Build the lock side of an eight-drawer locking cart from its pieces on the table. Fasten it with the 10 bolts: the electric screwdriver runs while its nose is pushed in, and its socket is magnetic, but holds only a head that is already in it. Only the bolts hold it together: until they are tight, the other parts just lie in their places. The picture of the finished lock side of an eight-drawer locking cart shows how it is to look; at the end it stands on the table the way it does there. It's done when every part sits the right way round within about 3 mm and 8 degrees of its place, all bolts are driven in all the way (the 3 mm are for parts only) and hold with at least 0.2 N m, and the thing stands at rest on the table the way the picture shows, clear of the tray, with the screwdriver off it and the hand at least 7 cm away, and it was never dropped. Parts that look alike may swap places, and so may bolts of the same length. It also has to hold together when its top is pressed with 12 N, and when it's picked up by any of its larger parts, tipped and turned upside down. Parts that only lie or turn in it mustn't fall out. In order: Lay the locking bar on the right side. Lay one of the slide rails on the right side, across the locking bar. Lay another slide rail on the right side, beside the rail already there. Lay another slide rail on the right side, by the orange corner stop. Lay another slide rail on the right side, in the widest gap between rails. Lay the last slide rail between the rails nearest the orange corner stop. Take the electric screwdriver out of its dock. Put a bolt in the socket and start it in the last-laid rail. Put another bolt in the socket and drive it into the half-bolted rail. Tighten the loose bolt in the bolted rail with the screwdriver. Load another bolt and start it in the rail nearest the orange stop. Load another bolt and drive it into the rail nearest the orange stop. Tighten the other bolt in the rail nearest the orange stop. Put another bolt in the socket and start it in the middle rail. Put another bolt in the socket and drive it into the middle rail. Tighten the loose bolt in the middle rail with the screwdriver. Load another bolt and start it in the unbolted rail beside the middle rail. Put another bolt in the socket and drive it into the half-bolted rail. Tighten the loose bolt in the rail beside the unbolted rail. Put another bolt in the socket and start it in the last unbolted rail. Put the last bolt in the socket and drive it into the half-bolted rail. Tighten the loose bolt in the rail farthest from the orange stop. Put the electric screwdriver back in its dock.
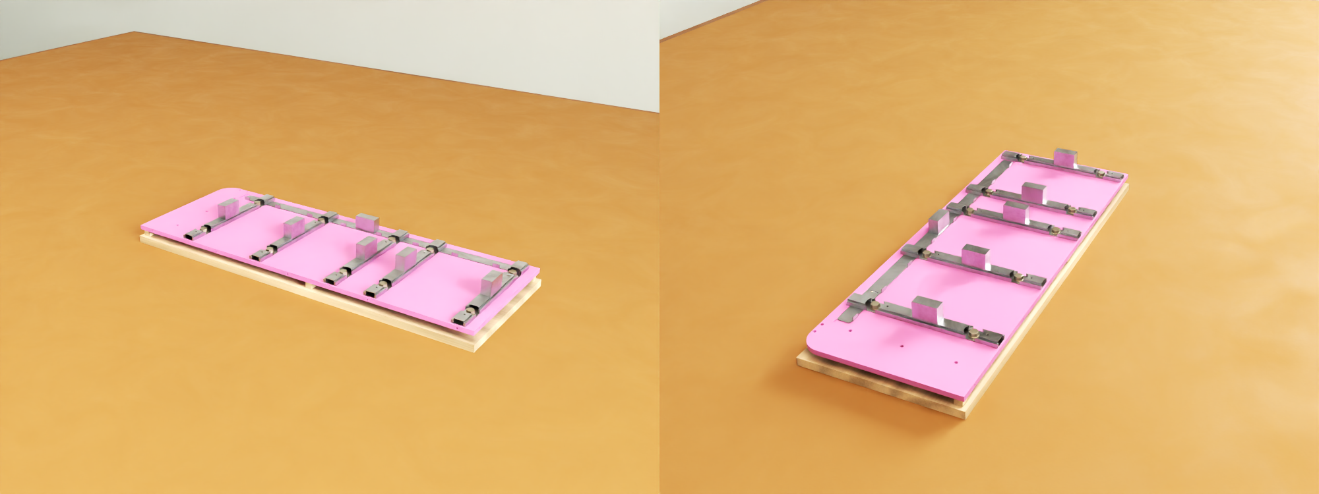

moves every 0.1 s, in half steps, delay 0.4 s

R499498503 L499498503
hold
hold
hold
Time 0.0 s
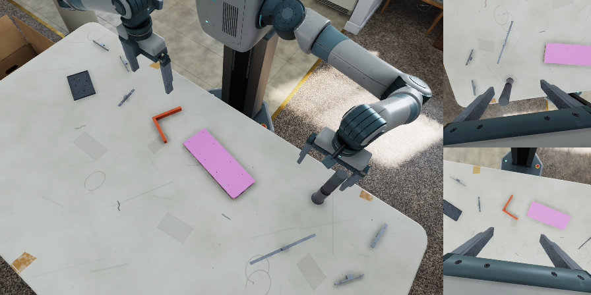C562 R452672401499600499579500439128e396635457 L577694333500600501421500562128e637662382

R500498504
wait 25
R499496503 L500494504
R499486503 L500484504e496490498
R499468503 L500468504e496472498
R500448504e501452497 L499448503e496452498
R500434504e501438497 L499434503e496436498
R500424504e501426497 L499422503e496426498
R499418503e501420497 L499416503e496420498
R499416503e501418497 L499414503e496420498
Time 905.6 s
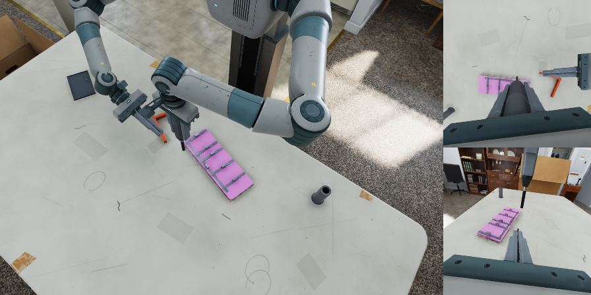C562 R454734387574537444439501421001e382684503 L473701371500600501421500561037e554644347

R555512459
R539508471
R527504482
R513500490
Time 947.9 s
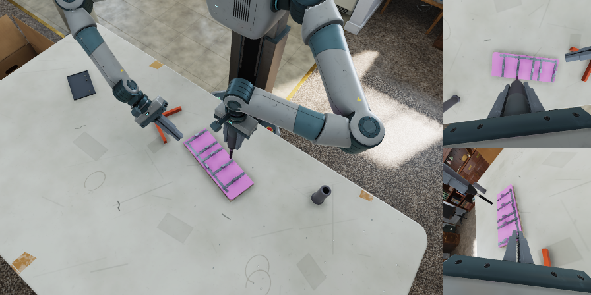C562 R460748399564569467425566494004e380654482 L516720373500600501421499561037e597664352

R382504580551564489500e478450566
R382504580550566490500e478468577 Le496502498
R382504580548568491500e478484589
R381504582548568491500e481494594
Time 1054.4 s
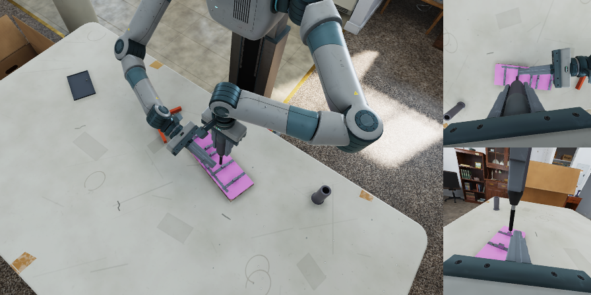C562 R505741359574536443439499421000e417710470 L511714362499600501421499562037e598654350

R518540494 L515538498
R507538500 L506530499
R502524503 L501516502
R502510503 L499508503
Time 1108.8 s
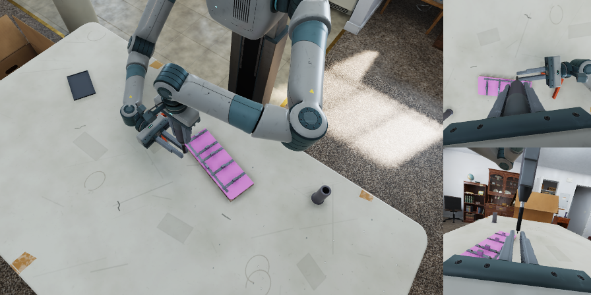C562 R473735370579502438438499421015e422727497 L473705370500600501421500561037e554651348

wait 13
R495498507
R486498512
R475500521 L501486502
R467502526 L501478502
R471502526 L503476501
R484502516501500502484 L504482500
R511504503505502504500 L518494492
R537508488508506509500 L536508482
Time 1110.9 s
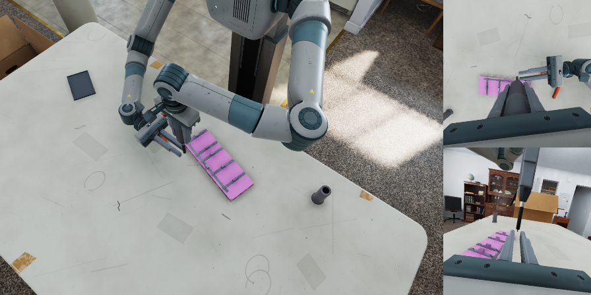C562 R470735373579502438438499421015e420727499 L473704370500600501421499562037e554650348

R568514474513510515500 L564522468
R593520465518514520500 L586534457
R604522461522516522500 L597538451
R607522461522516522500 L597538449
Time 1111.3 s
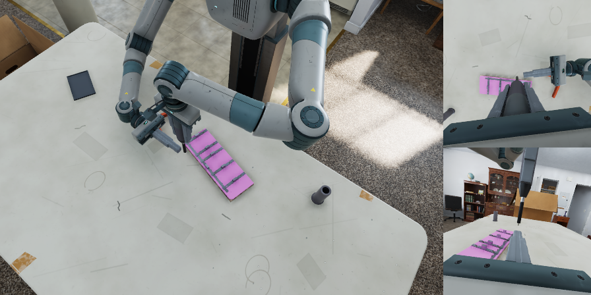C562 R470736374578505438438499422000e419727501 L475703369500600501421500562037e556649347

R602520464522516522500 L593536449
R597518467521514520500 L588532452
R590514469518514520500 L585532456
R595514468518514520500 L582530455
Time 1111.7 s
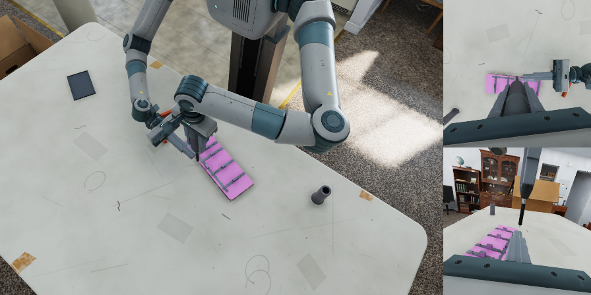C562 R485740368572520433432501427000e417723495 L489709361500600501421499561037e572653347

R600518465521516520500 L581530456499500498500
R594522467521516520500 L566534462
R576528472517516518500 L547540473
R550538483512512514500 L525542488
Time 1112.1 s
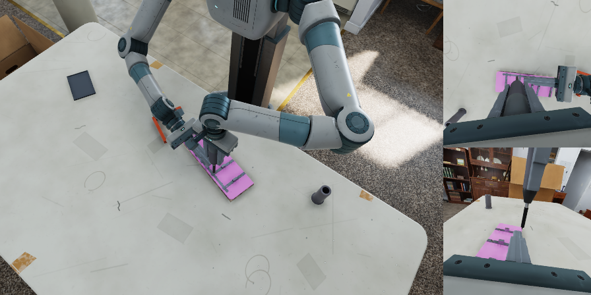C562 R500743362564535431426500432000e419720484 L503715353500600501421499562037e588655348

R527548494 L508538498
R509544499 L502528503
R502534503501502502500
R500518504 L499506503
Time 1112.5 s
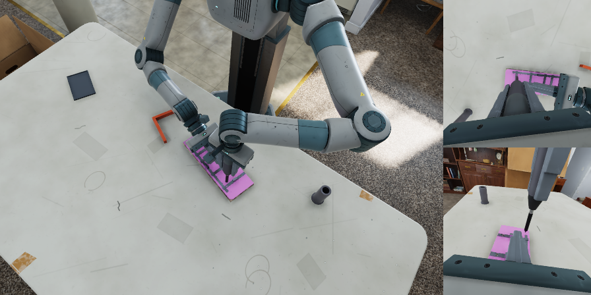C562 R515749357553549431421499439000e436726477 L512723348500600501421500562037e596657350

hold
L499500503
hold
hold
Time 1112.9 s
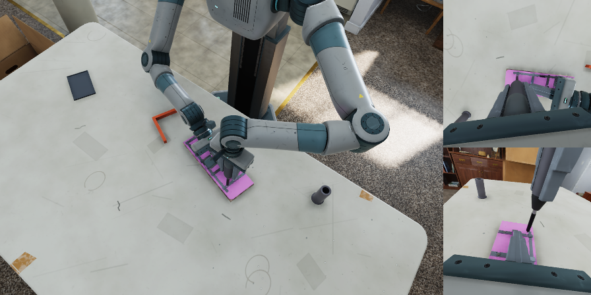C562 R515754356552550431420499440000e439728478 L512726348500600501421500562037e597659351

L499496503
hold
hold
hold
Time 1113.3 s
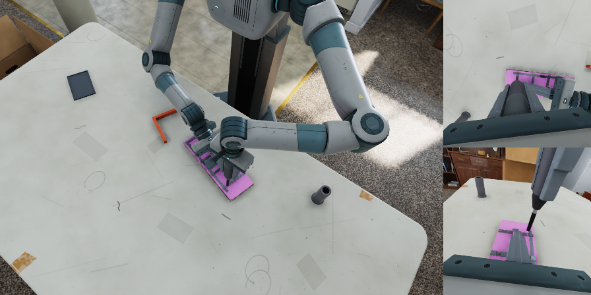C562 R515755357552550431420499440000e439728478 L512727348500600501421500562037e597659351

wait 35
R500502504 L499498503
R500506504 L498500504
R499510505 L498502504
R498512504 L498502504
R498512504 L500502504
R498512504 L500502504
R499516505 L499502503
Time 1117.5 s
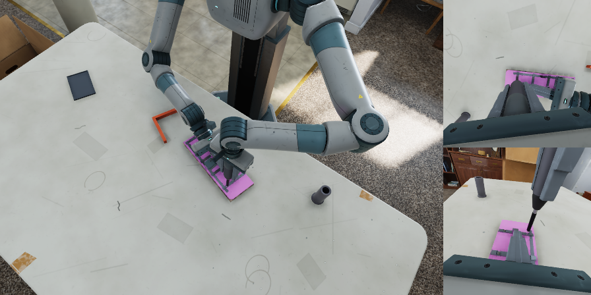C562 R515756357552550431420499440000e439728478 L512728348500600501421500562037e596659351

R499518505 L499502503
R499516505 L497502502
R499514505 L497502502
L497502502
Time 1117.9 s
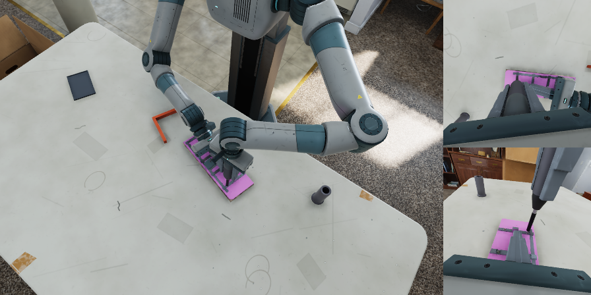C562 R515756357552549430420499440000e439728479 L512729348500600501421500562037e596660351

R499512505 L499504503
L499504503
L499502503
L499502503
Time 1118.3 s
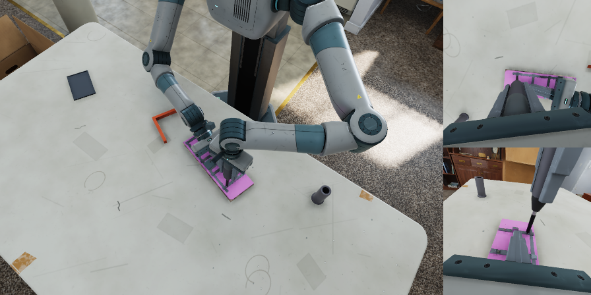C562 R515756357553548430420499440000e439728479 L512730348500600501421500562037e596660351

R499510505
hold
L499502503
hold
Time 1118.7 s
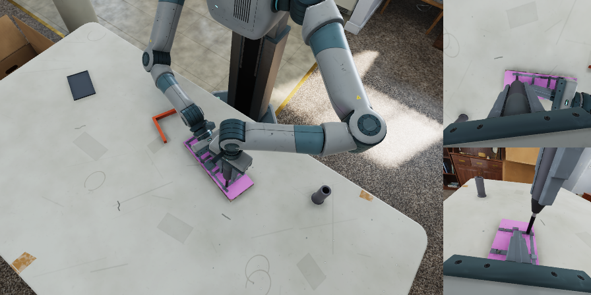C562 R515756357552548430420499440000e439728479 L512731348501600500421500562037e596661351

R499510503
hold
Re538526513 Le501528506
hold
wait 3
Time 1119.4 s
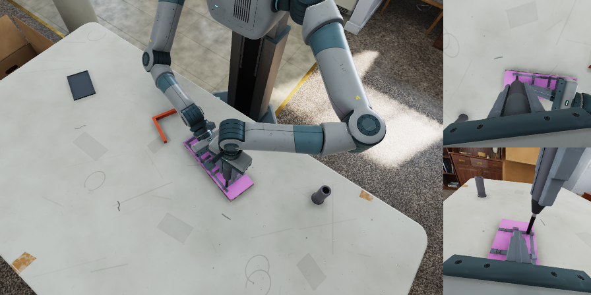C562 R515756357552548430420499440000e440729479 L511731348501600500421500562037e596662351

L499502503
hold
L499504503
hold
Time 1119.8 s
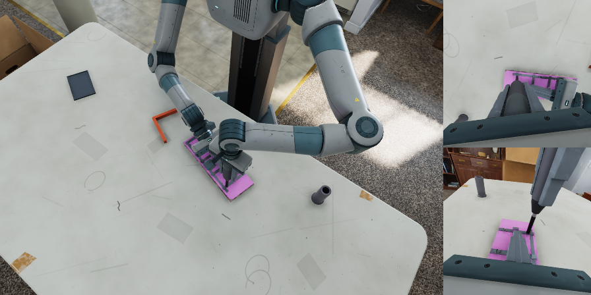C562 R515756357552548430420499440000e444732481 L511731348501600500421500562037e596664351

hold
hold
L499504503
hold
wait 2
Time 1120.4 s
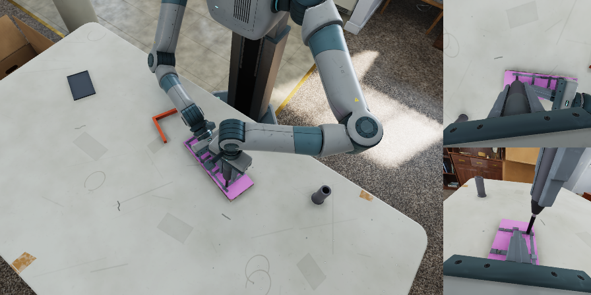C562 R515756357552548430420499440000e444732481 L511731348501600500421500562037e596664351

L499504503
hold
hold
hold
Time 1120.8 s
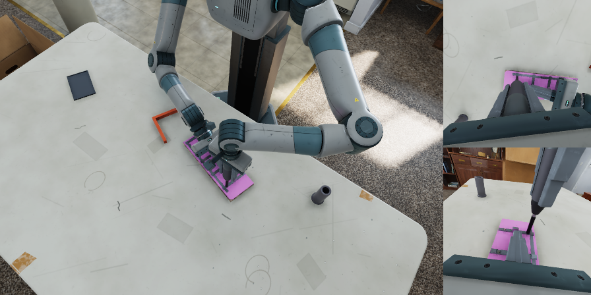C562 R515756357552548430420499440000e444732481 L511731348501600500421500562037e596664351

hold
hold
Le502518503
hold
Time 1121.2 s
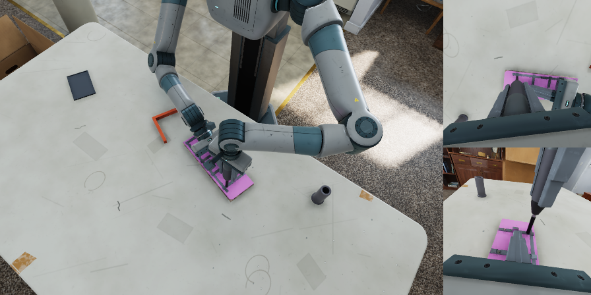C562 R515756357552548430420499440000e444732481 L511731348501600500421501562037e596665351

hold
hold
hold
hold
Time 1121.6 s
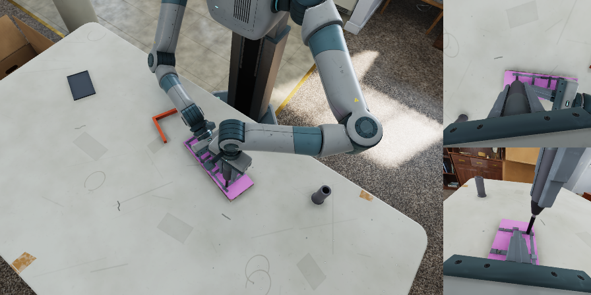C562 R515756357552548430420499440000e444732481 L511732348501600500421501562037e596666352

L499504503
hold
hold
hold
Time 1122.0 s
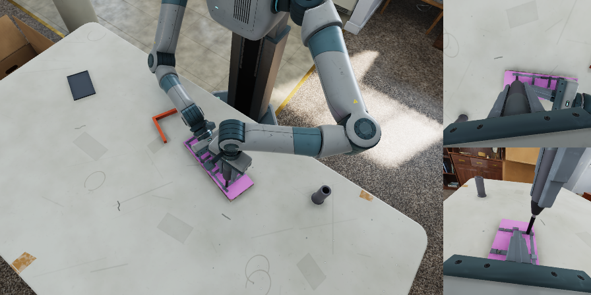C562 R515756357552548430420499440000e444732481 L511732348501600500421501562037e596666352

L499504503
hold
hold
L499504503
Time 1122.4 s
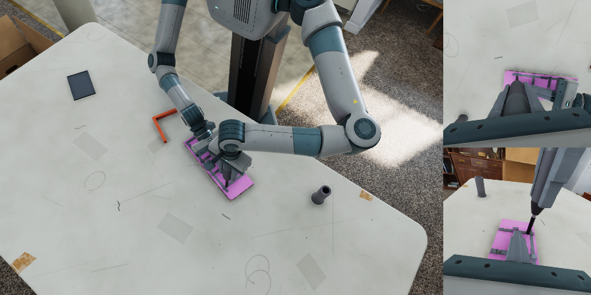C562 R515756357552548430420499440000e444732481 L511732348501600500421501562037e595667352

hold
hold
L499504503
hold
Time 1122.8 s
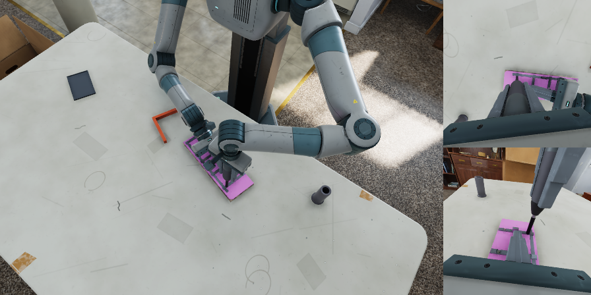C562 R515756357552548430420499440000e444732481 L511732348501600500421501562037e595667352

L499504503
hold
L499504503
hold
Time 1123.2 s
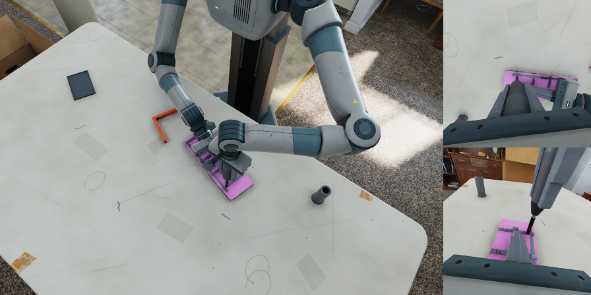C562 R515756357552548430420499440000e444732480 L511732348501600500421501561037e595667352

L499506503
hold
L499504503
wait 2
L499504503
hold
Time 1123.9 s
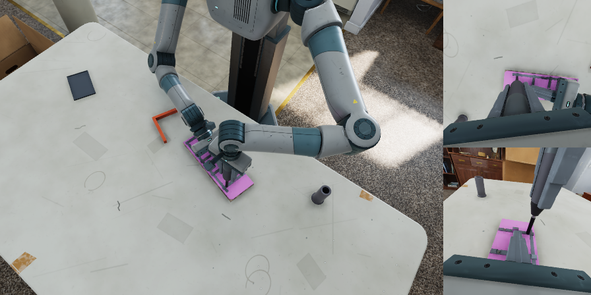C562 R515756357552548430420499440000e444732480 L511732348501600500421501562037e595667352

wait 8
Le501524509
hold
hold
hold
hold
R498512504
L500502504
R498514504 L499498505
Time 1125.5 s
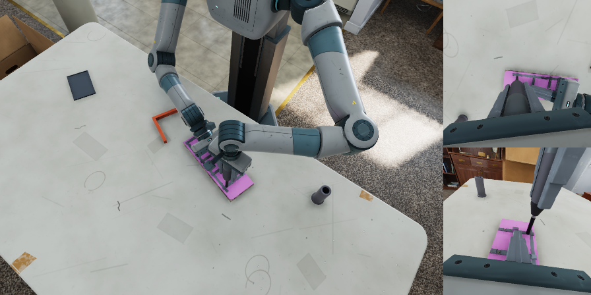C562 R515756357552549430420499440000e444731481 L511732348501600500421500562037e595669353

L499494505
L498492504
L498490504
L498490504
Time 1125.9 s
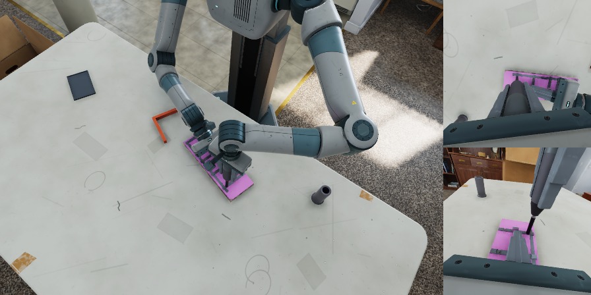C562 R515756357552548430420499440000e444731481 L511732348501600500421501562037e595669353

L498488504
hold
hold
hold
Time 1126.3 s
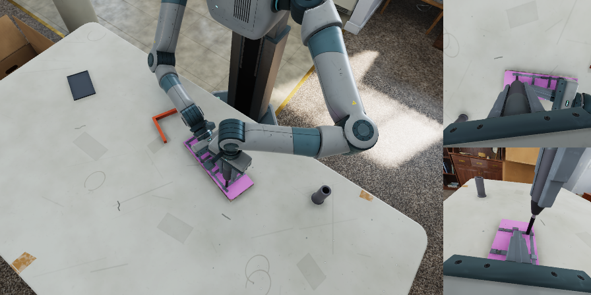C562 R515756356552548430420499440000e444731481 L511731348501600500421501561037e595669353

hold
hold
hold
L501496502
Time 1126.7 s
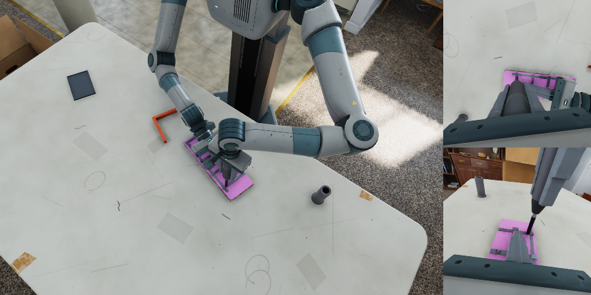C562 R515756357552548430420499440000e444731481 L511730349500600501421500562037e595669352

hold
L501488502
L502478503
L508472507
L517472513
L535476524
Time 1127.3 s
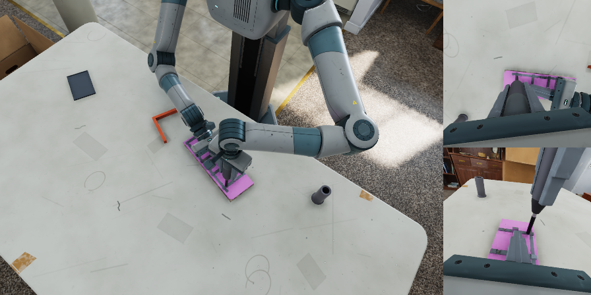C562 R515756357552548430420499440000e444731481 L511730348500600501421500562037e595669353

L548482532
L559488542
L561494546
L552498539
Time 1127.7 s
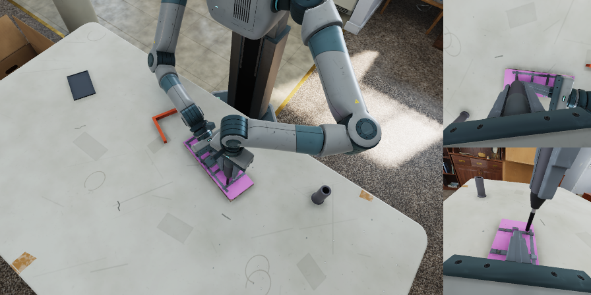C562 R515756357552548430420499440000e444731481 L514727350500600500421500561037e598667353

L540502530
L526504517
L513504511
L506504506
